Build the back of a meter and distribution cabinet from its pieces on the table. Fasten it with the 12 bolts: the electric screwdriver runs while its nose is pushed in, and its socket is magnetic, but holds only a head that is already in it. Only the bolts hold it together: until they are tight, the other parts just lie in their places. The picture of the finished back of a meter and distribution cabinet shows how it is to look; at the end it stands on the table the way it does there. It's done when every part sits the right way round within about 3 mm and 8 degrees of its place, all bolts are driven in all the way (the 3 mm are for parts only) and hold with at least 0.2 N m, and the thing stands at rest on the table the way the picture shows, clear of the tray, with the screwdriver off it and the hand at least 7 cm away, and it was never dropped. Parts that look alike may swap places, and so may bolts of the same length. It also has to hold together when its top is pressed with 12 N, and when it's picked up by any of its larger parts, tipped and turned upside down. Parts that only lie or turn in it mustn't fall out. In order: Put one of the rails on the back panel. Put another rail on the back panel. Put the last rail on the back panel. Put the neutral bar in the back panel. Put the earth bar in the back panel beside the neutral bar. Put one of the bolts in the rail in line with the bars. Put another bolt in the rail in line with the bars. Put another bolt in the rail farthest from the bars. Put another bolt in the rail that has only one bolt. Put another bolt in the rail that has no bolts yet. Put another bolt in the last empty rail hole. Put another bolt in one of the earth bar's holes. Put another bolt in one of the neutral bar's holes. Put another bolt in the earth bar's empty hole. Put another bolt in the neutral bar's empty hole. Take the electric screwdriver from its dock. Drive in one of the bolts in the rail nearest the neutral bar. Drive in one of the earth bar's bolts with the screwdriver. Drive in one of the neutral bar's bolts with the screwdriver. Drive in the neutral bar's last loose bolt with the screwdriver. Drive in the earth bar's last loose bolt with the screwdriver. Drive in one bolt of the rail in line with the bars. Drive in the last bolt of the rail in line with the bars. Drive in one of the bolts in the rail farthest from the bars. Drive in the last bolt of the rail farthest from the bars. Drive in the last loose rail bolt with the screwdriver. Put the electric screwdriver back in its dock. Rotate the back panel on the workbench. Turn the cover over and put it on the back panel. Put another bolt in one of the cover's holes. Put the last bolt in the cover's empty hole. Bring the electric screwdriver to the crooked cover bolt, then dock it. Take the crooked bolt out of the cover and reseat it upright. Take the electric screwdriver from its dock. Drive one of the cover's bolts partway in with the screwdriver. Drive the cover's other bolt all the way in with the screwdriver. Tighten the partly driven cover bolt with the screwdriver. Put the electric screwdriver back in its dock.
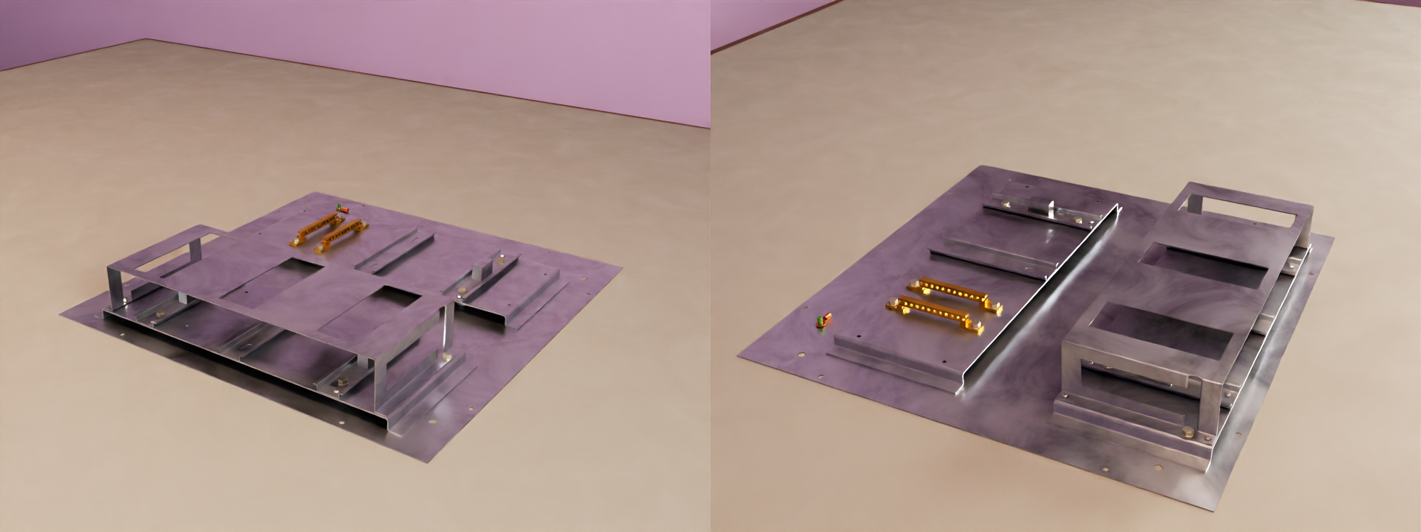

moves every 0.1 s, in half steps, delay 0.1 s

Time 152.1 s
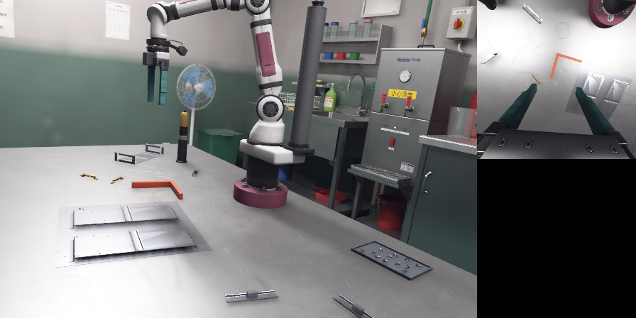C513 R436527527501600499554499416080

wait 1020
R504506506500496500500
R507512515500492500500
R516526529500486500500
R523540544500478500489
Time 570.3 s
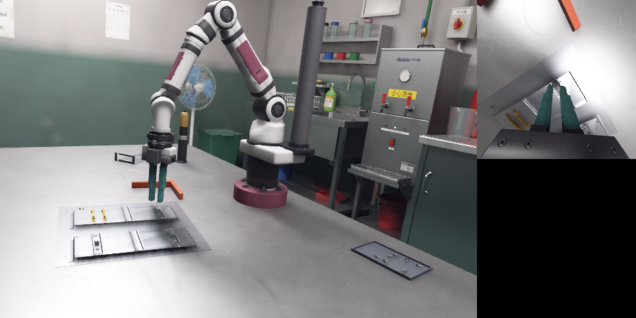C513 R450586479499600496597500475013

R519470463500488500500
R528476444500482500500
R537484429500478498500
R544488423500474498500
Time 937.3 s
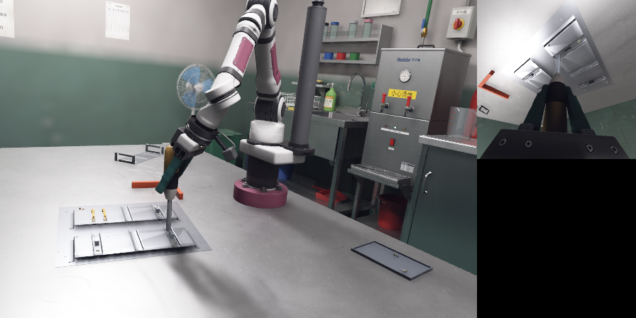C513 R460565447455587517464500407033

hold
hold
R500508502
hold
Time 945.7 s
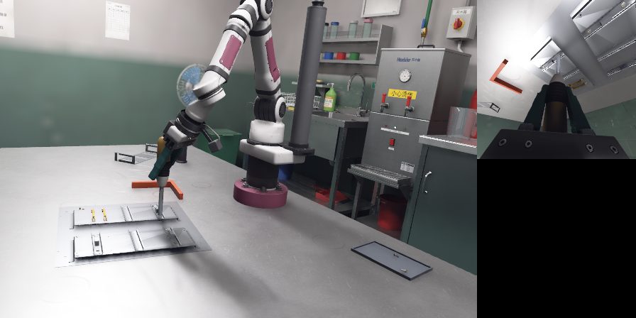C513 R451565468454587519459499409033

R500506500
hold
hold
R500506502
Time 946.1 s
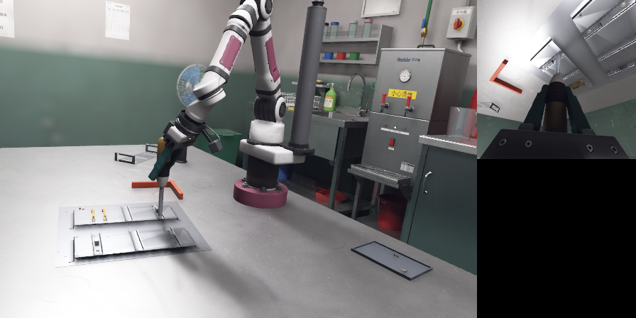C513 R451565468454587520459499409033

hold
R498506500
hold
R500506500
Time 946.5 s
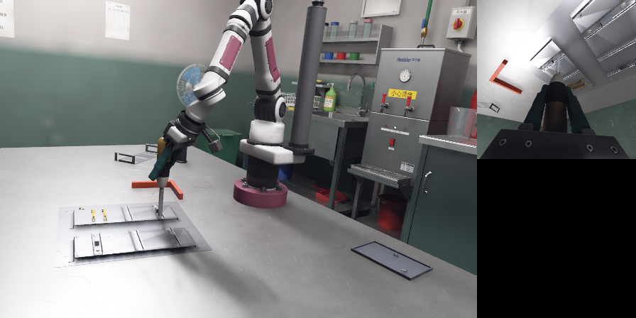C513 R451565468454587519459499409033

hold
hold
R500506502
hold
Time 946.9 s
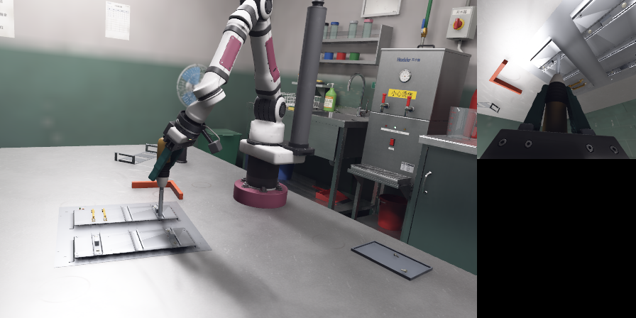C513 R451565468454587520459499409033

hold
R500506500
hold
hold
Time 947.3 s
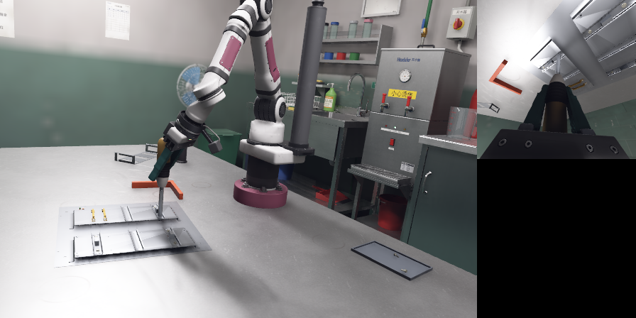C513 R451565468454587519459499409033

hold
R500506502
hold
R498506500
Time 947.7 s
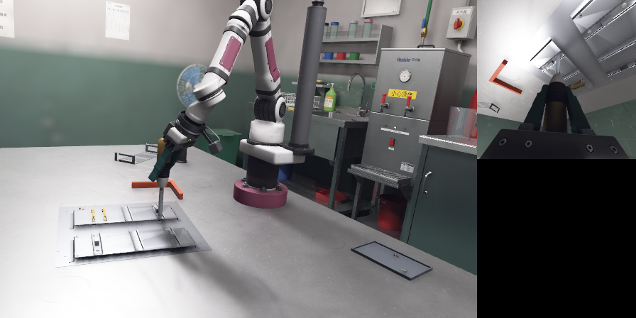C513 R451566468454587519459499409033

hold
R500508500
hold
hold
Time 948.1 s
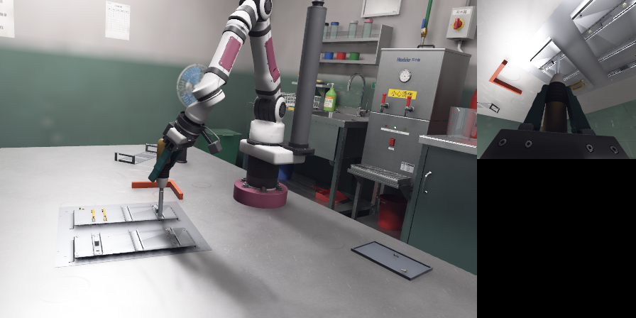C513 R451566468454587520459499409033

hold
hold
hold
hold
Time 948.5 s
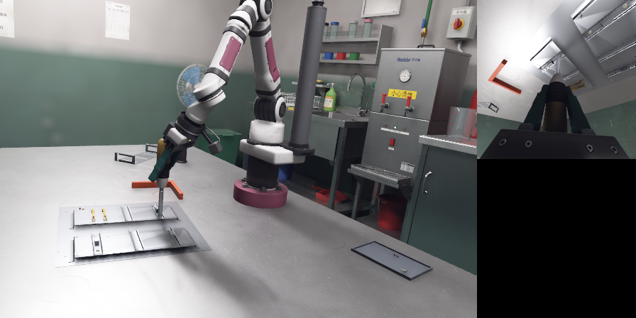C513 R451566468454587519460499408033

hold
hold
hold
hold
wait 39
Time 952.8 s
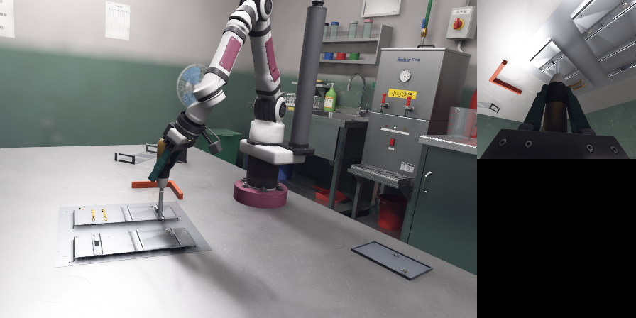C513 R451566468454587520459499409033

hold
hold
hold
hold
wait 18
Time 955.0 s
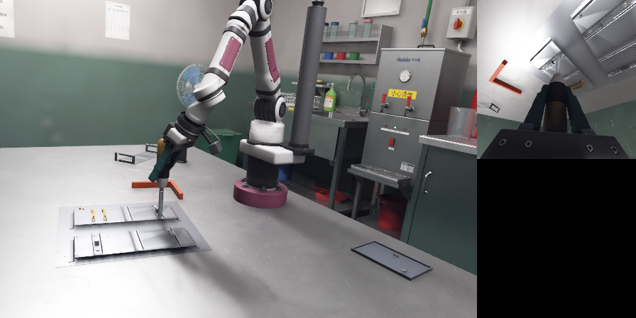C513 R451566468454587520459499409033

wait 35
R500504502
R500498502
R500488500
R500482500
R500476500
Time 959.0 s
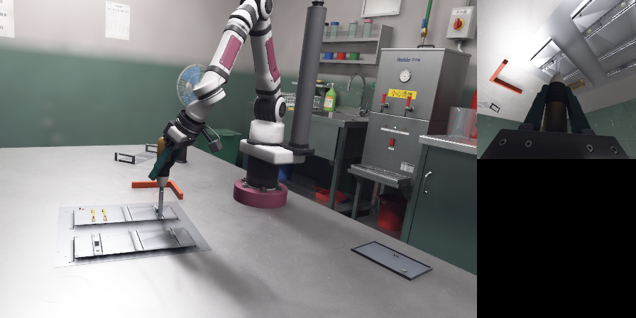C513 R451565468454587519459499409033

R500474500
R500480500
R500488498
R500494498
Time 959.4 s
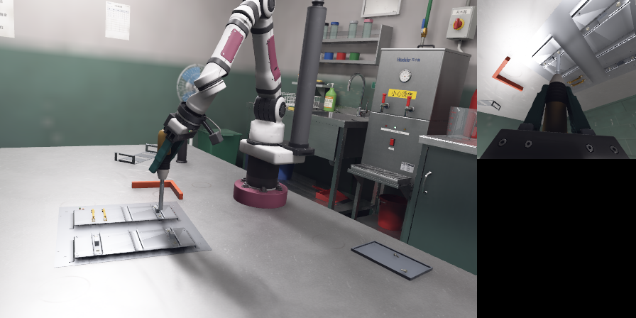C513 R451560468454587519459499409033

R500496500
hold
hold
hold
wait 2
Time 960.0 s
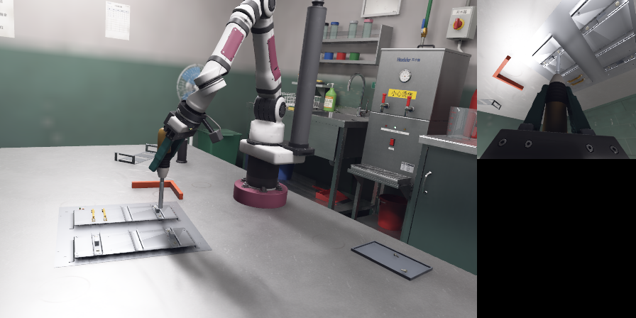C513 R451559468454587519459499409033

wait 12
R500496500
R500494500
R498494502
R487492509500504500500
R474488520500510500500
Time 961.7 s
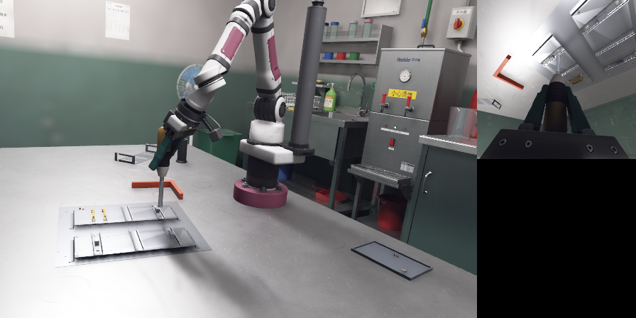C513 R451559469454587519459499409033

R457484537500516500500
R442484554500522502500
R433480565500528502500
R432474573502530502500
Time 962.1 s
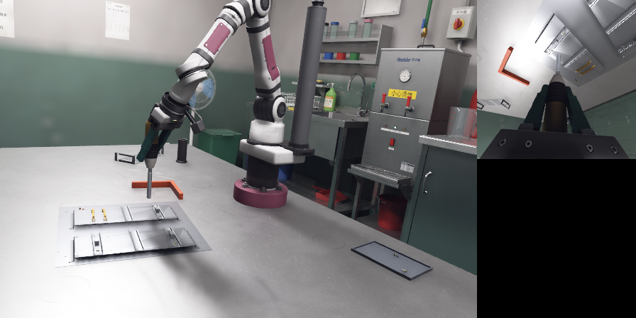C513 R441556478458587525446498416033

R436474577502528502500
R440478582502528502500
R447482586502528502500
R455482595502528502500
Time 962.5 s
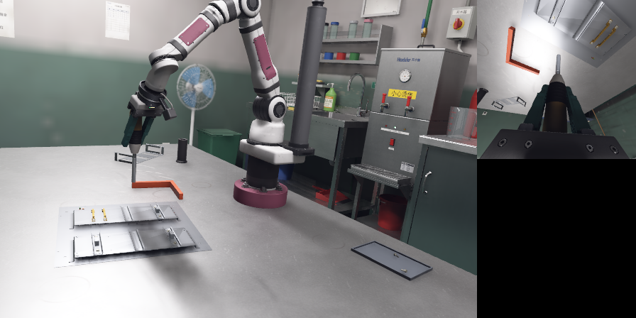C513 R427551496465588533429498429033

R461482599502528502500
R465480598502528502500
R469482600504528500500
R475484600504528500500
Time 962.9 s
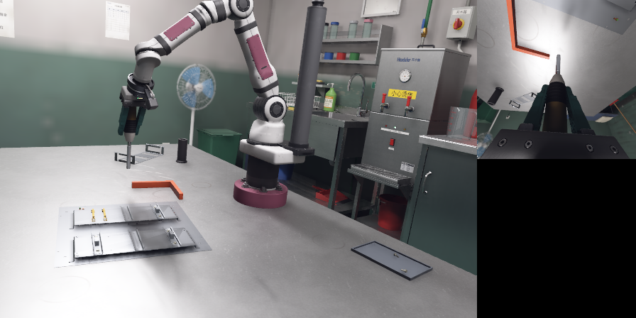C513 R419548517472588539416498445033

R480486603502528502500
R484486603502526502500
R488486605502526500500
R494486604502526500500
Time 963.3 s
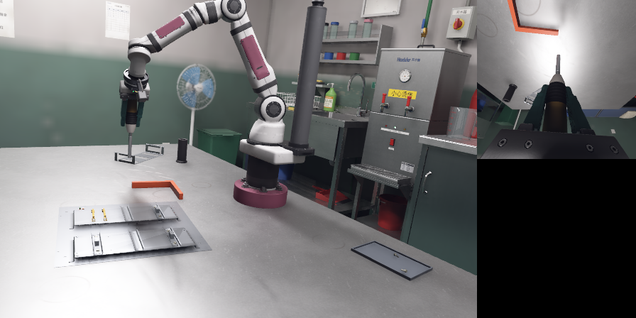C513 R415545540481588544407498463033

R500486604504524500500
R504482605504524500500
R508482605502526500500
R512486605502526500500
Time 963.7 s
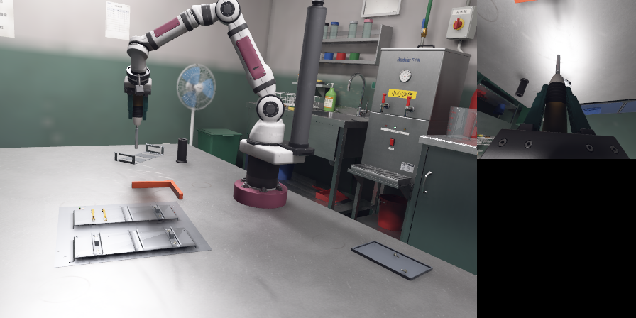C513 R416542562490588547402498481033

R518488604502524500500
R525488602502524500500
R531490599504526500500
R535492597504526500500
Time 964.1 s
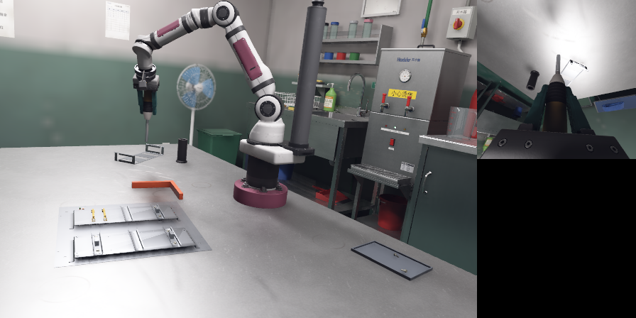C513 R420540582498588548400499498033

R539492595502524500500
R545492594502522500500
R549492592502522500500
R556490588502524498500
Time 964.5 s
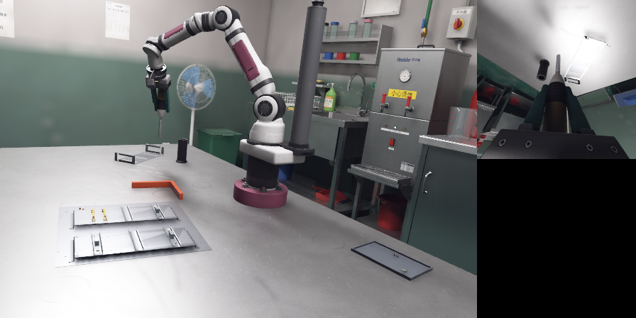C513 R430539605507587548402498518033

R560490583502524498500
R560490579502522500500
R553496570502520500500
R544504557502516498500
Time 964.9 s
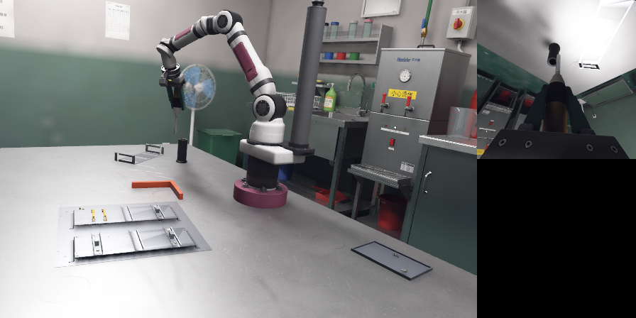C513 R443537623515587546406498535033

R529510536502510498500
R517512517
R508508507500502500500
R502504500
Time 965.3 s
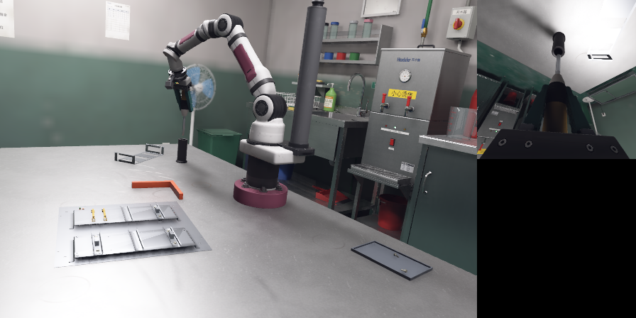C513 R449540630519587546409499540033

hold
hold
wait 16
R500500500
R500502500
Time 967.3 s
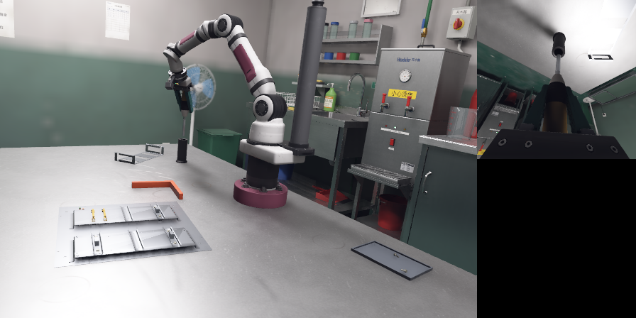C513 R449540630519587545409499541033

R500506498
R500514498
R500520498
R500528500
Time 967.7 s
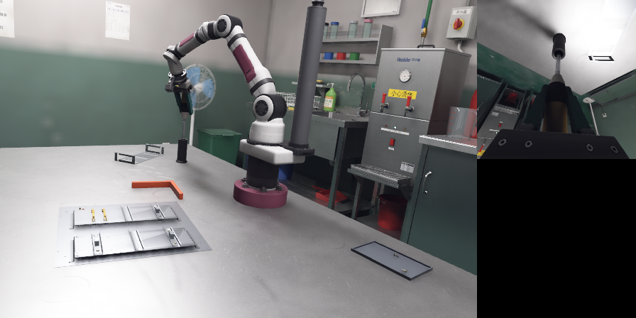C513 R449543630519587545409499541033

R500536498
R500542498
R500544498
R500546500
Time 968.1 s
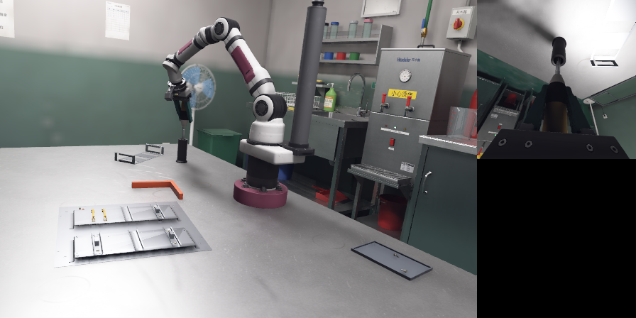C513 R449551630519587545409499541033

R500546500
R500544498
R500538498
R498528500
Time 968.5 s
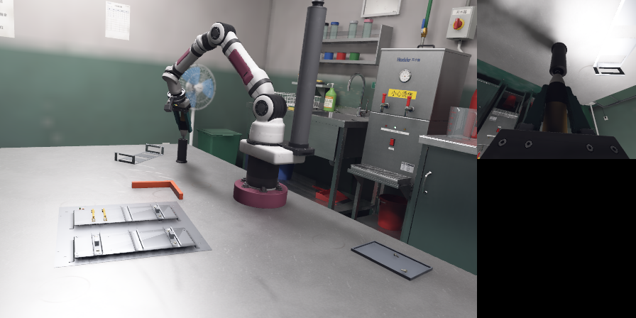C513 R449562630519587545409499541033

R500520500
R500512500
R500508498
R500504500
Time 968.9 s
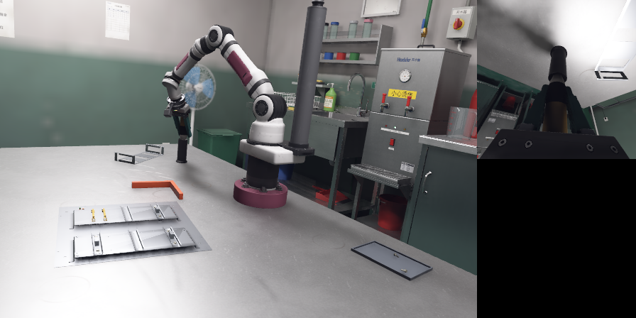C513 R449566630519587545409499541033

R500502500
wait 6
R502502500500500500525
hold
hold
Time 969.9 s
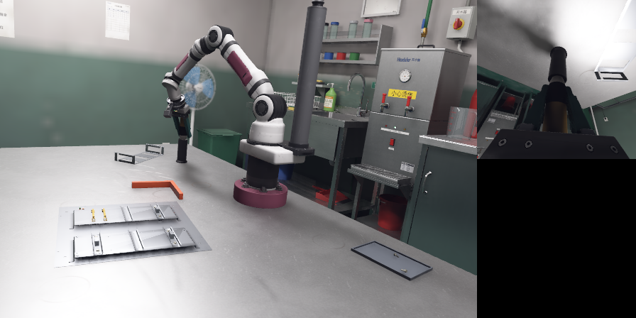C513 R449566629519587545409498541033

hold
hold
hold
hold
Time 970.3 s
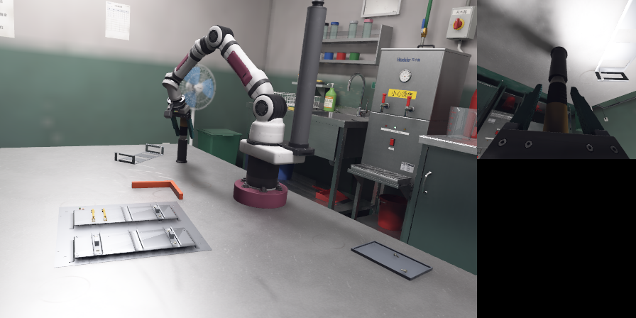C513 R449566629519587545409499541058

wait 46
R498496498
R498490496
R497478490
R493466483
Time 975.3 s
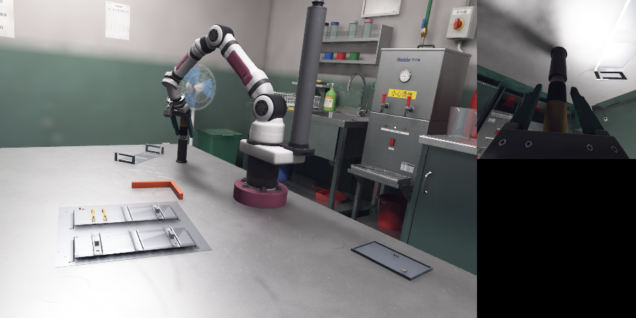C513 R449565629519587545409499541058

R492456479
R490452473
R488454467
R491462463498498500500
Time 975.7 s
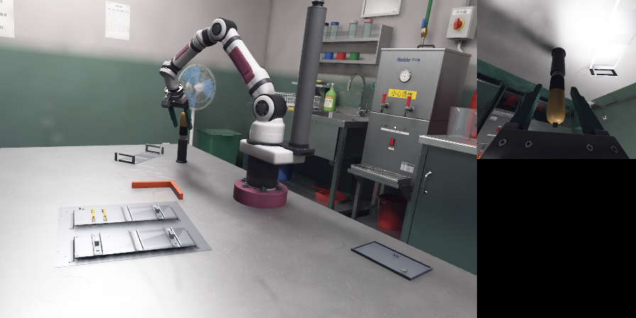C513 R447555623519587546409498541058

R492474449496494498500
R495488431494490498500
R494500417492486499500
R495508409490484499500
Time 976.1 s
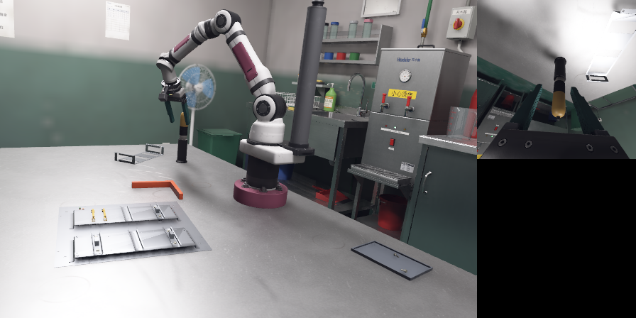C513 R445550611516588544406500535058

R495514405490482497500
R495518401490482497505
R498520398488482497500
R500520396488482499500
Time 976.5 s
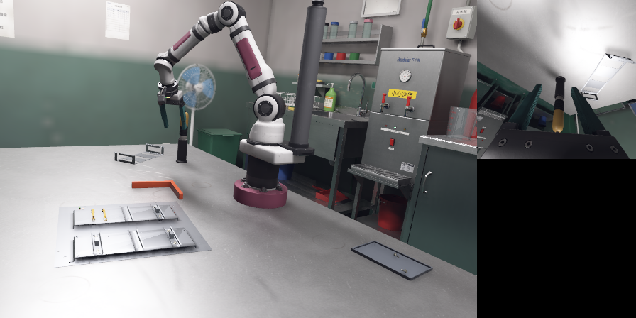C513 R444553590512590541402503522063

R500522398488482499500
R498522398488482497500
R498518398486482497500
R499518400486482499504
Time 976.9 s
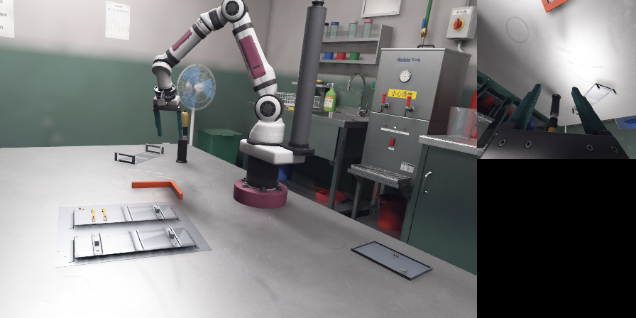C513 R443557568508593536400505508063

R499518402488482499500
R497520402488482497507
R497520400488482497500
R502516396486482499510
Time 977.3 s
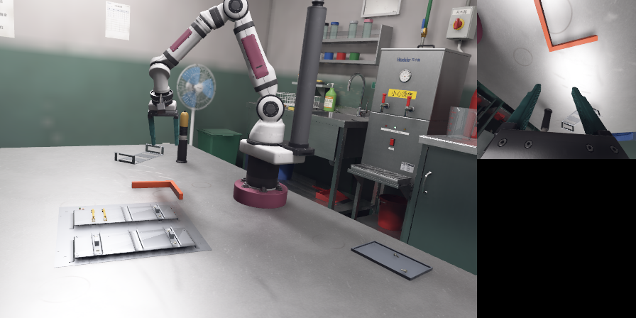C513 R442561547504595531400507494069

R504516394486482499500
R504518396488482499500
R502520398488482497500
R500522398486480497504
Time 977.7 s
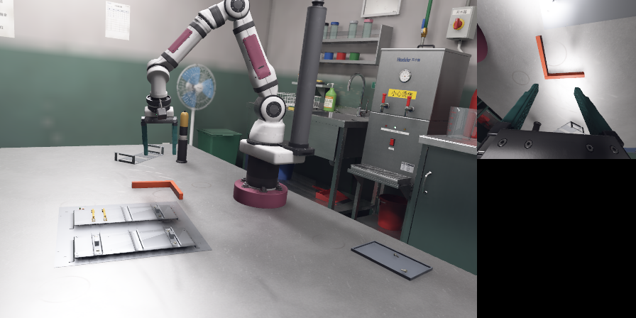C513 R443565524501597525402506480073

R500522398486480499500
R499522400488482499500
R499522402488482499500
R501524404486482497500
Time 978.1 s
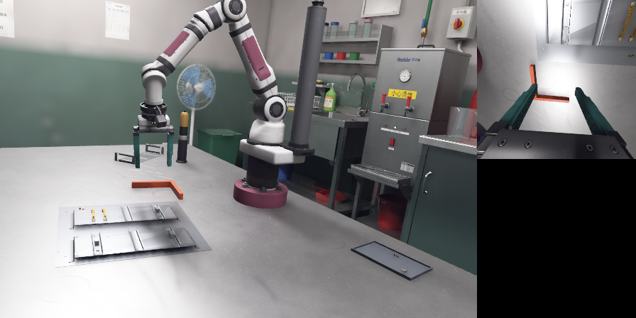C513 R442569505500598519406506467077

R501524402486482497500
R500524398488482499500
R500526398488480499500
R499528400486480499500
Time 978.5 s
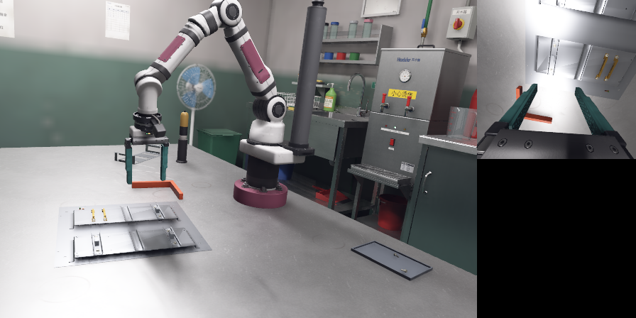C513 R442575481499599511412505453077

R498528398486482499500
R496528397488482499500
R497526410490484499500
R499524428490488499500
